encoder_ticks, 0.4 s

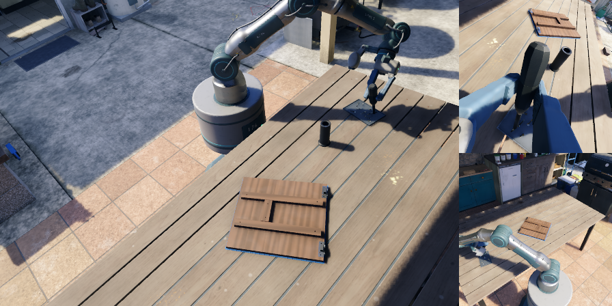R joints -38 48 74 -40 88 -47, 584 229 898, 10 -74 -66, -99 -13 0, 29. Torso joints 58. Base. Camera 1053 -800 1770, -57 40 -72, 69 71 -15
1614,2590,2886,1588,3054,1510,29,58,0,0,2048

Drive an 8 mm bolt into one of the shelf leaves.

1620,2585,2869,1622,3085,1527,0,58,0,0,2048
